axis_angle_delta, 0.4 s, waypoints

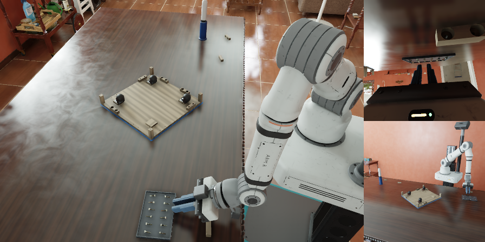R 392 416 38, 82 27 -50, -31 95 0, 13. Base. Camera 208 808 776, 29 -67 -68, -92 -40 0

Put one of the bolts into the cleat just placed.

position: 0.6 0.1 -0.3; rotation: -0.01 0.00 1.00 2.8
